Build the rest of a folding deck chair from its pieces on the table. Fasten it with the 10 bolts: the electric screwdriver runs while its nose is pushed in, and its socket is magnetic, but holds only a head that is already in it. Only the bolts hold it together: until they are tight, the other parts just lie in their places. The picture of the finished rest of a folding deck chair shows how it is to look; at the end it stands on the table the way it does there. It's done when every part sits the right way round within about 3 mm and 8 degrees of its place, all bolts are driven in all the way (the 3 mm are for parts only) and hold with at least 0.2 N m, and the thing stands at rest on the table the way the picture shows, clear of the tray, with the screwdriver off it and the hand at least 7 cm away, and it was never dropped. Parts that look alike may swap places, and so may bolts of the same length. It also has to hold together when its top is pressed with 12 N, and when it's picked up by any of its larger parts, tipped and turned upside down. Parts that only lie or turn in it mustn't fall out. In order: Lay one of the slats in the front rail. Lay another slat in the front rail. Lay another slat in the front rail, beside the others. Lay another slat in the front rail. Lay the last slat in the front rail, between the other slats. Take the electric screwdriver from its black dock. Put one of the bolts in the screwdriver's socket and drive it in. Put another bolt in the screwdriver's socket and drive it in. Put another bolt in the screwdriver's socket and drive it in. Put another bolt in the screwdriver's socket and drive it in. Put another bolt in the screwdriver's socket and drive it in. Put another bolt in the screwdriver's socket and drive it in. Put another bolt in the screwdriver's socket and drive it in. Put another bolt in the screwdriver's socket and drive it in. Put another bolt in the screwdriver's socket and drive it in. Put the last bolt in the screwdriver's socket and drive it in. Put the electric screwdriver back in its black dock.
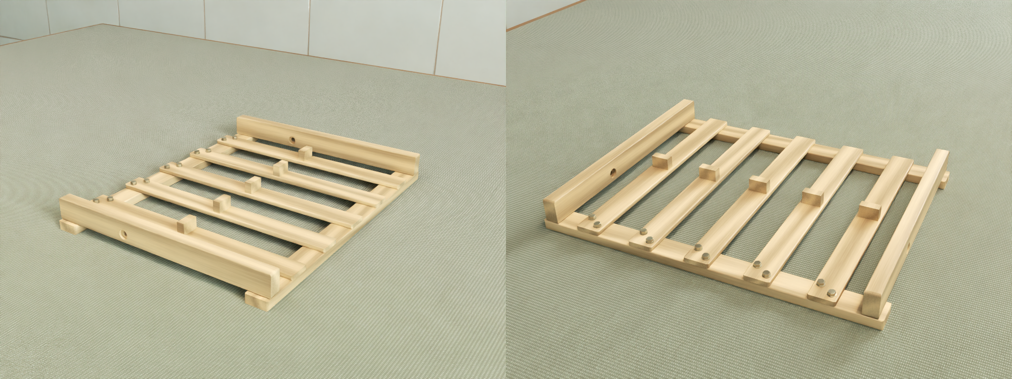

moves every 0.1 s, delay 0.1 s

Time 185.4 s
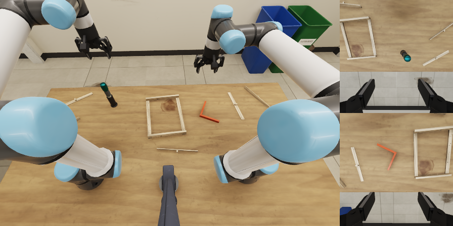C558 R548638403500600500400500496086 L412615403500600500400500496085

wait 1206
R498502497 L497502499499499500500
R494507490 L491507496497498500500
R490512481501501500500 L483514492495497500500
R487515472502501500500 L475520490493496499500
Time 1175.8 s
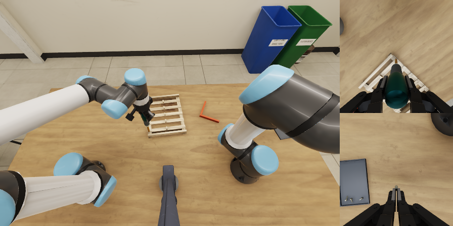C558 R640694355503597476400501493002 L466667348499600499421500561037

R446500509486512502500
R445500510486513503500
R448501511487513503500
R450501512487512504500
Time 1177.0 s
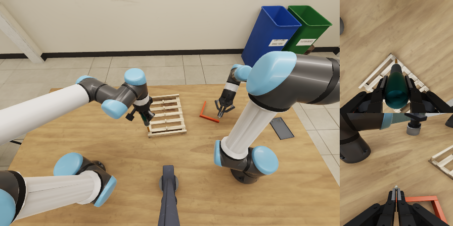C558 R573692368468566432410502544002 L466667348499600499421500561037

R448501512489514509500 L499504500
R449500512489513510500
R452498512490513509500
R461501511491512508500
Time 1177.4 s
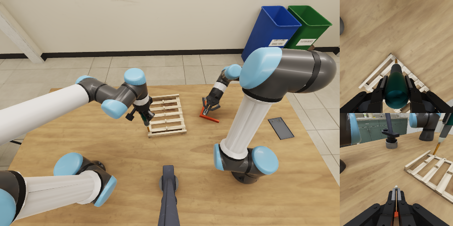C558 R551692372450550429419501559002 L466667348499600499421500561037

R469506509493509507500
R480511506496506505500
R490513504498504503500
R497510503
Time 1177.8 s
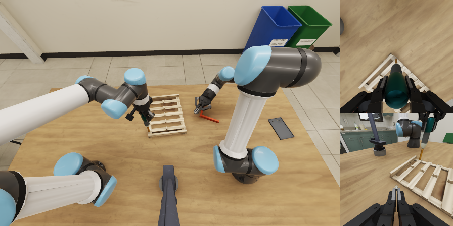C558 R540695375439540431425501567002 L466667348499600499421500561037

hold
R500501501
hold
hold
hold
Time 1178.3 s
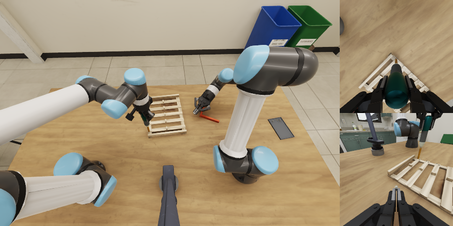C558 R539697375438539432426501568002 L466667348499600499421500561037

hold
hold
hold
hold
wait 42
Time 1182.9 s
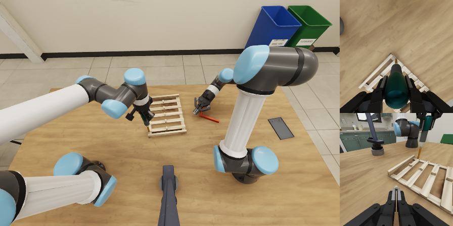C558 R539697375438539432426501568002 L466667348499600499421500561037

hold
hold
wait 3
L500501501499500500500
L499498503498500500500
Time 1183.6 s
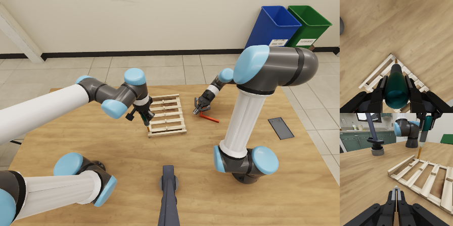C558 R539697375438539432426501568002 L466667348499600499421500561037

L499499507495500500500
L499501511492500500500
L500502514491501500500
L500503515490501500500
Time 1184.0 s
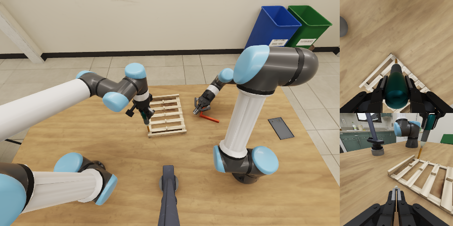C558 R539697375438539432426501568002 L466667352500599490421506561037

L501503516489500500500
L500504516489500500500
L500504516490500500500
L500504516490499500500
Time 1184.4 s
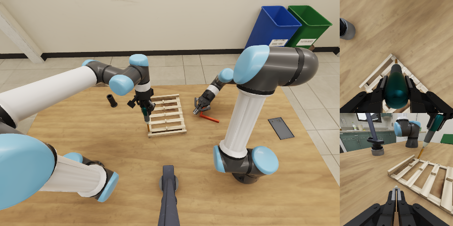C558 R539697375438539432426501568002 L466668358499597475422515560037

L500502512493499500500
L500499508496499500500
L501493504498500500500
L501485502
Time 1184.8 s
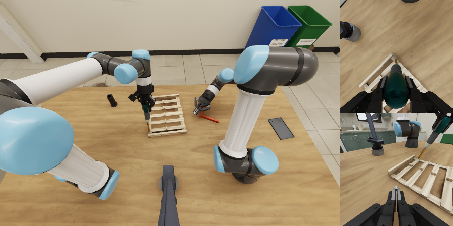C558 R539697375438539432426501568002 L466669363499593463421522557037

L505480501
L511477502501502499500
L521479503502505499500
L532484504504506500500
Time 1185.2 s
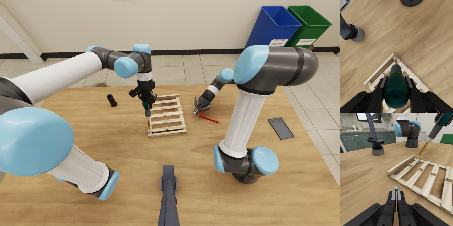C558 R539697375438539432426501568002 L468661364499593463422522558037

L542488504505508500500
L549488504506509499500
L551488504507509498500
L550489504507510498500
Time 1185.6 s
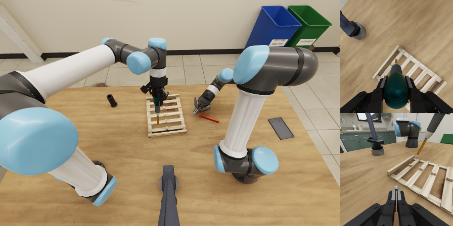C558 R539697375438539432426501568002 L485655366495595471429517569037

L547489505507510498500
L547489506507509497500
L547488506507509497500
L547488505507509497500
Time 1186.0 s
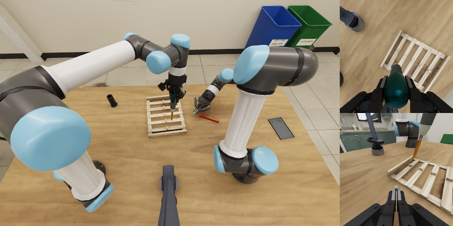C558 R539697375438539432426501568002 L506651368494598482440510580037

L546487505507509497500
L544487506506509497500
L539489506505508497500
L534492504505507497500
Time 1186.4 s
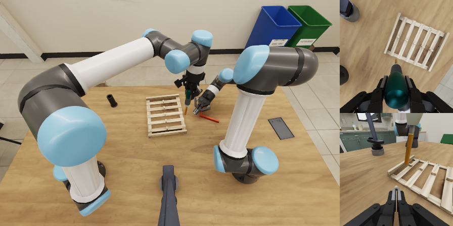C558 R539697375438539432426501568002 L526646370495600493452504588037

L526498503504505497500
L519504502503504498500
L511510502502503499500
L505511500
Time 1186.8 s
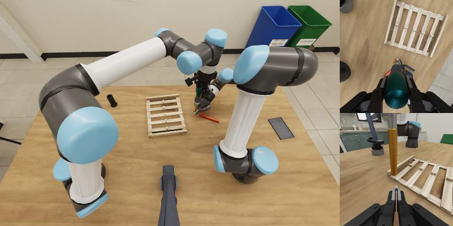C558 R539697375438539432426501568002 L538645372498600499460500592037

L501509499
hold
hold
hold
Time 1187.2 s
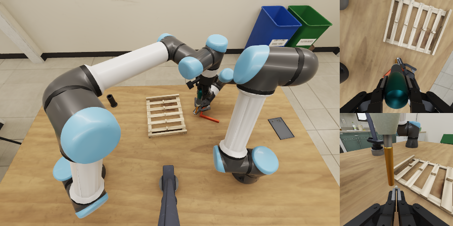C558 R539697375438539432426501568002 L539649372498600500461500592037

hold
hold
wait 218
L498499501500498500500
L496499502500496500500
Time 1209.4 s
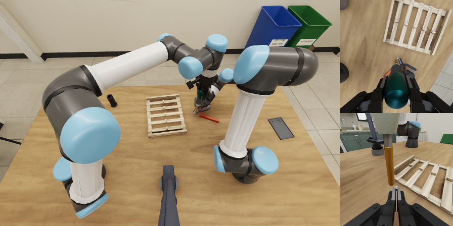C558 R539697375438539432426501568002 L539649372499600500461500592037

L495499503500495500500
L496500503500496500500
L497501502500497500500
L498502500
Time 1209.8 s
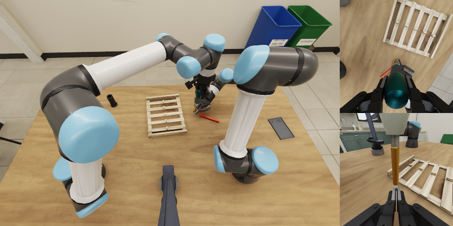C558 R539697375438539432426501568002 L537649373499600500455500589037

L500502500
hold
L500501501
hold
